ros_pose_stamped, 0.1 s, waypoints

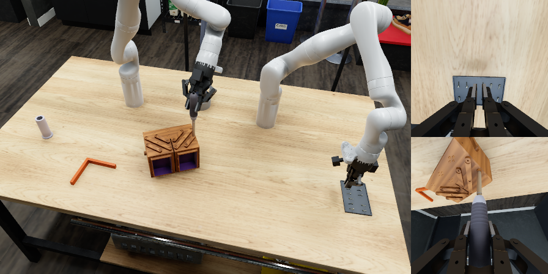R 362 59 299, 65 -15 -74, 23 97 0, 29. L 415 657 91, 0 -4 -100, -100 -9 1, 9. Camera 1250 296 1046, -69 -15 -70, -22 98 1
right_pose: {position: {x: 0.3623, y: 0.0589, z: 0.2992}, orientation: {x: 0.109, y: 0.928, z: -0.039, w: 0.355}}
right_gripper: {position: 0.0285}
left_pose: {position: {x: 0.4152, y: 0.6572, z: 0.0913}, orientation: {x: 0.736, y: -0.676, z: 0.012, w: 0.015}}
left_gripper: {position: 0.0089}

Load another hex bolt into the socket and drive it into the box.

right_pose: {position: {x: 0.3606, y: 0.0583, z: 0.2940}, orientation: {x: 0.108, y: 0.930, z: -0.039, w: 0.350}}
right_gripper: {position: 0.0000}
left_pose: {position: {x: 0.4191, y: 0.6945, z: 0.0747}, orientation: {x: 0.737, y: -0.676, z: 0.000, w: 0.002}}
left_gripper: {position: 0.0094}
